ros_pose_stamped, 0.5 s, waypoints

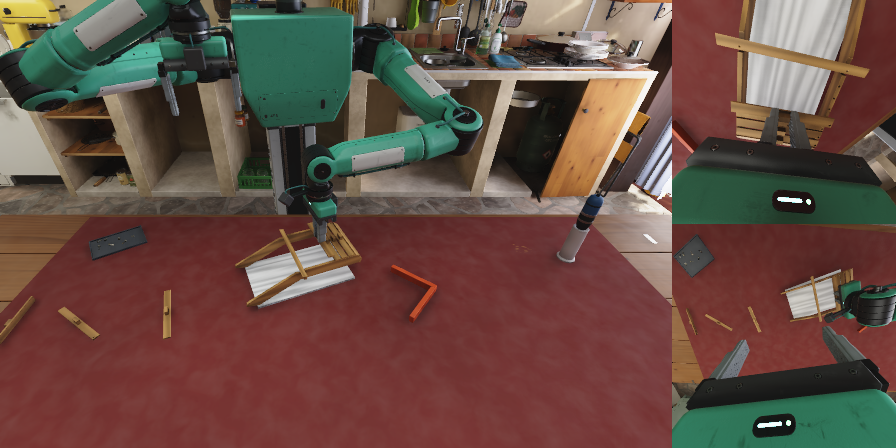R 444 -234 463, 0 0 -100, 0 100 0, 110. L 470 -16 115, 1 -1 -100, -98 -18 -1, 17. Base. Camera 1194 -165 700, -77 21 -60, 25 97 1
right_pose: {position: {x: 0.4436, y: -0.2338, z: 0.4633}, orientation: {x: 0.001, y: -1.000, z: 0.000, w: 0.002}}
right_gripper: {position: 0.1100}
left_pose: {position: {x: 0.4701, y: -0.0163, z: 0.1146}, orientation: {x: 0.767, y: -0.642, z: 0.004, w: 0.000}}
left_gripper: {position: 0.0165}
base: {forward: 0.0000, left: 0.0000, turn_left: 0.000}

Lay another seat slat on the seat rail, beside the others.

right_pose: {position: {x: 0.4436, y: -0.2335, z: 0.4633}, orientation: {x: 0.001, y: -1.000, z: 0.000, w: 0.002}}
left_pose: {position: {x: 0.4701, y: -0.0163, z: 0.1046}, orientation: {x: 0.768, y: -0.641, z: 0.006, w: 0.001}}
left_gripper: {position: 0.0075}
base: {forward: 0.0002, left: 0.0004, turn_left: -0.001}
